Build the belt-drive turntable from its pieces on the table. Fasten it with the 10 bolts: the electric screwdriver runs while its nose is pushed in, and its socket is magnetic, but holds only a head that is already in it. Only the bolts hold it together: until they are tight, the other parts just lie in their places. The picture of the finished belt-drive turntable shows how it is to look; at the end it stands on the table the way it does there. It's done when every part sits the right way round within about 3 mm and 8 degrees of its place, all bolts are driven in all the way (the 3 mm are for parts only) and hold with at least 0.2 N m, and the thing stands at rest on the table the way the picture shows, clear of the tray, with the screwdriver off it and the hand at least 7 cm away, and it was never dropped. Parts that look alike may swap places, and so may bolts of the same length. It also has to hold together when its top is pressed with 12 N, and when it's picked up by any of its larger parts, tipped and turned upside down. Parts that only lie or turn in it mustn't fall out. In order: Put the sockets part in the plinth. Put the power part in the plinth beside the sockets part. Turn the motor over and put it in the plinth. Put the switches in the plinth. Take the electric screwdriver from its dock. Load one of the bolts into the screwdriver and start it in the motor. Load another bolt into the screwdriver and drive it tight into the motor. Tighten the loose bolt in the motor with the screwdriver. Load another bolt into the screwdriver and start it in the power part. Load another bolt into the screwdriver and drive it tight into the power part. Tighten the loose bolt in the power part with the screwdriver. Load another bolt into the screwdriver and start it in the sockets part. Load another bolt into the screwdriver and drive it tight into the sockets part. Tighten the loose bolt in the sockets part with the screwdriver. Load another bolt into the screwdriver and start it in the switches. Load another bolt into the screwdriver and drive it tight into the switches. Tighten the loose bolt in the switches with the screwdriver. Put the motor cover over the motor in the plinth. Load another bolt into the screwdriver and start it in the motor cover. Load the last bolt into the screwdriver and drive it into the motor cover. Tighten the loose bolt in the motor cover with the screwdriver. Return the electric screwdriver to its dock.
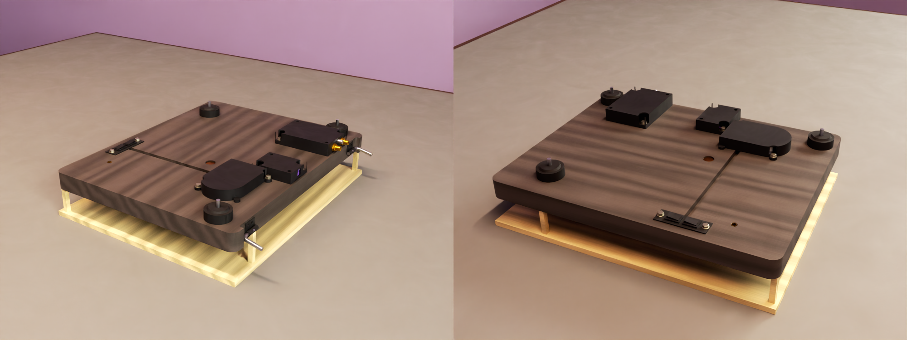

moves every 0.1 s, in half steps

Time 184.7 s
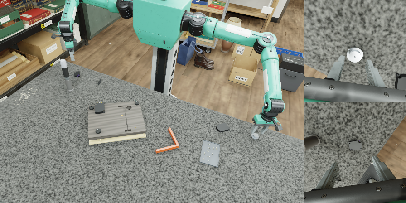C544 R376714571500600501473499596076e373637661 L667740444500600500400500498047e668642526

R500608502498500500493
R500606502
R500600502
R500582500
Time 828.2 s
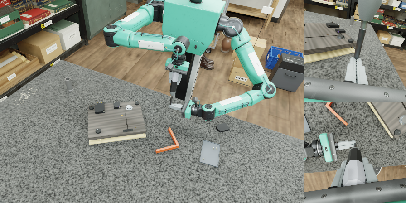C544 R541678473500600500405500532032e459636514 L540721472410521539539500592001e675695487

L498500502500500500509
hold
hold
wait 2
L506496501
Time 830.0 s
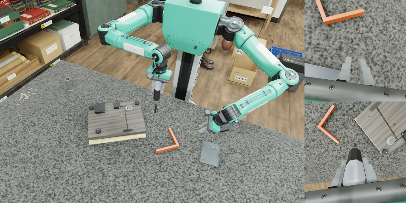C544 R519681458500600500405500532032e450638520 L582732439453586520521489597018e685664474

R415504443 L591520424480486439500
R414508448 L583524434481486445500
R412506448 L564530449484490458500
R418506455 L542534468489494472500
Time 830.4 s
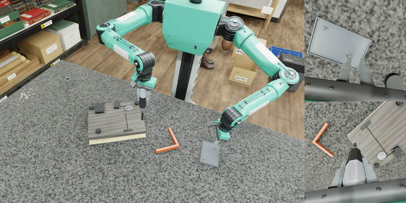C544 R499684444500600501405500532032e448638522 L602738422493600504507497600018e681661470

R432506462e503496497 L521532485493498485500
R453510474 L510528498496498493500
R477516487 L503520503
R494520499 L501514504
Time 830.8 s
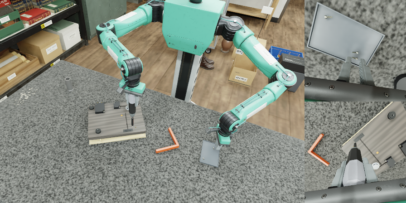C544 R488687437500600500405500532032e448639522 L605744420500600501504499600018e679663470

R498516502 L498508502
R498510502 L498504502
R498504502
R501502504
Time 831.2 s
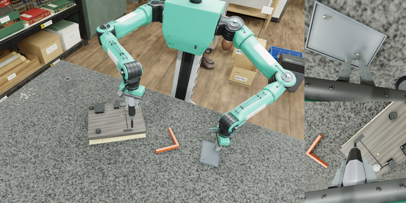C544 R488691437500600500405500532032e448641522 L605746419500600501505499600018e679664470

hold
hold
R498494502
hold
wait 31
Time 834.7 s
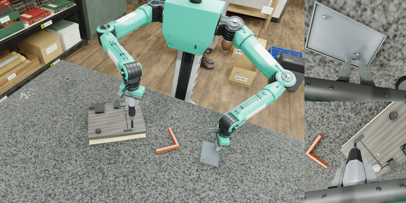C544 R488691437500600500405500532032e448641522 L605746420500600501505499600018e679664470

L501498504500502500500
L501500504498504500500
L500504502498506500500
L498506502
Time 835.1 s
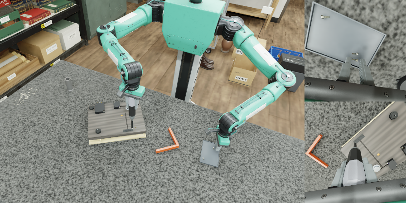C544 R488691437500600500405500532032e448641522 L605747420500600500507500600018e679664470

L498506502500502500500
L498506502
L500506502
L500504502
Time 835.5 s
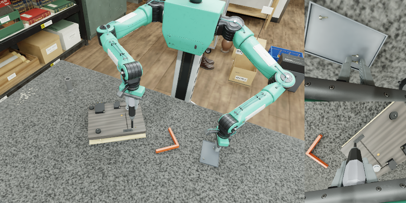C544 R488691437500600500405500532032e448641522 L605749420500600500508500600018e678665470

L500502502
L499502504
L498498502
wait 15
L500498502500500500493
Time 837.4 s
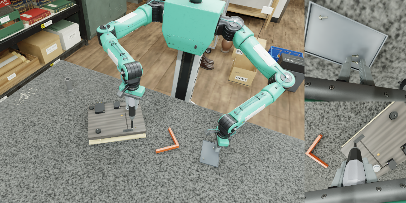C544 R488691437500600500405500532032e448641522 L605749420500600500508500600018e678665470

hold
hold
L499498504500500500496
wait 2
L500496502
L498490502
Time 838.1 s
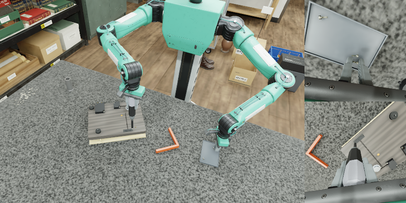C544 R488691437500600500405500532032e448641522 L605749420500600501508499600013e678665470

L498482498
L491482486
L485488469
L484496467
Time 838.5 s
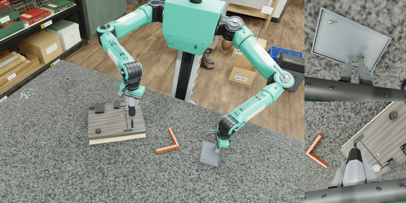C544 R488691437500600500405500532032e448641522 L603746415500600501508499600013e676665468

L488504476
L495508489
L497508497
L498506500
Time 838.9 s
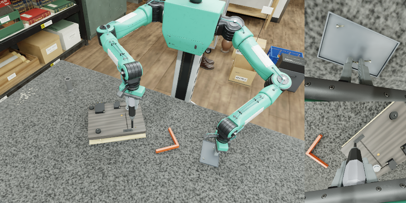C544 R488691437500600500405500532032e448641522 L602748412500600501508499600013e673666467

L498502502500500498514
L498498502500500498505
hold
hold
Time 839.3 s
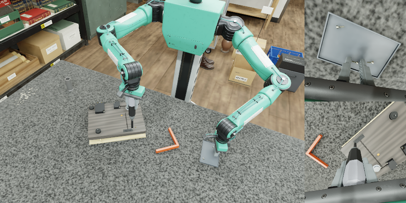C544 R488691437500600500405500532032e448641522 L602749412500600501508499600018e672666467

L501496504
L501492504498504500500
L499486504498508500500
L498486502500514500500
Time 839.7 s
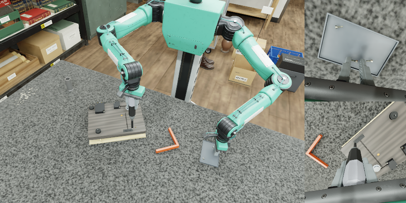C544 R488691437500600500405500532032e448641522 L602747412500600500512500599018e673666467

L498490502500520500500
L498494500500524500500
L500496500500526500500
L500498500500528500500
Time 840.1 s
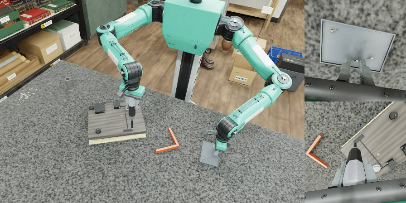C544 R488691437500600500405500532032e448641522 L602747412500600500529500596018e673665467

L498498502498530500500
L498496502498530500500e492494494
L498496500500530500500
L498496500500530500500
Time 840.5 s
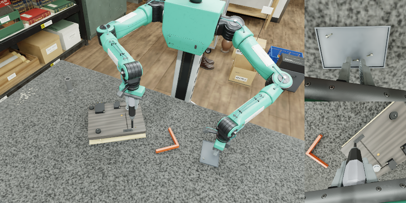C544 R488691437500600500405500532032e448641522 L602746412500600500547500588018e673664466

L498498502500532500500
L500496502498532500500
L500496500498532500500
L500496500500532498500
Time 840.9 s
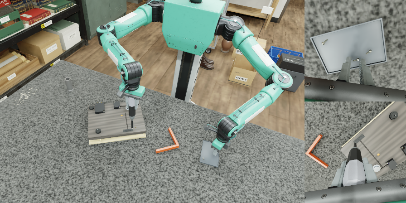C544 R488691437500600500405500532032e448641522 L602747411500600499566501575018e673664466

L498498500500532498500
L498498500498532500500
L498496500498530500500
L500496502500530500500
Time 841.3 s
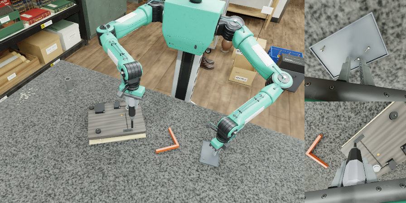C544 R488691437500600500405500532032e448641522 L602747411500600499582501558018e673664466

L500496502500532498500e492494494
L500496500500532498500
L498496500500532500500
L498498502500532500500
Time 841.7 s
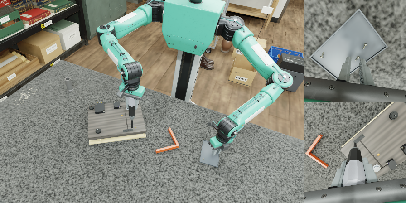C544 R488691437500600500405500532032e448641522 L602746411500600499594500534018e672663465

L500498502498532500500
L500498500498530500500
L500498500500530498500
L498498500500532498500
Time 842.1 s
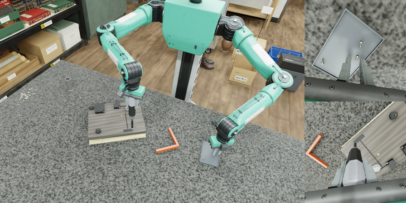C544 R488691437500600500405500532032e448641522 L602747410500600498599500515018e672662465

L498496500498532500500
L498496502498528500500
L500496502500524498500
L500496502500516498500
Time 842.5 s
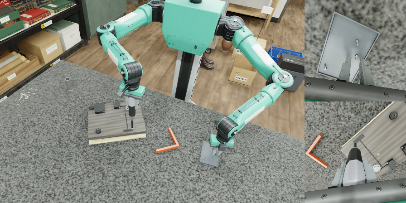C544 R488691437500600500405500532032e448641522 L602746410500600498600500493018e672662465

hold
hold
L499498504500498500490
hold
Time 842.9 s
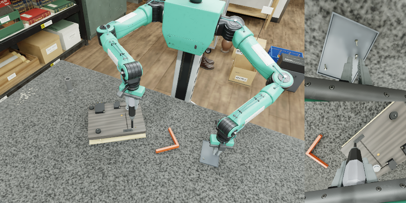C544 R488691437500600500405500532032e448641522 L602746410500600498600500492012e672662465

L498498502500500500500
hold
hold
hold
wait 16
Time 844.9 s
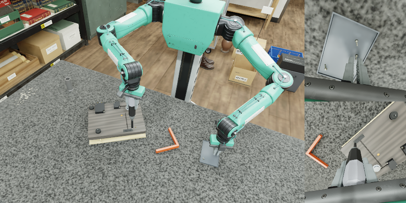C544 R488691437500600500405500532032e448641522 L602747410500600498600500492007e672662465

hold
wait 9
L501500504
L503504503e493498495
L503506503
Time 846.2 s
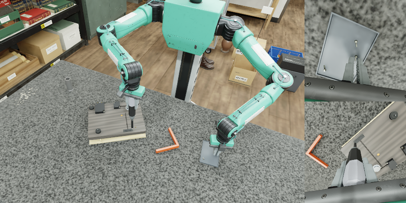C544 R488691437500600500405500532032e448641522 L602748410500600498600500492007e672662465

L500506502
L498506502
L498504502
L498502502
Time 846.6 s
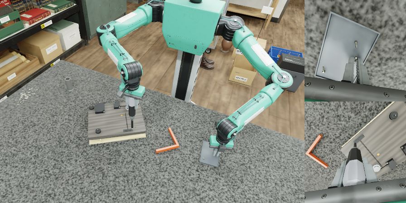C544 R488691437500600500405500532032e448641522 L602749410500600498600500492007e672662465

hold
L500498502
hold
hold
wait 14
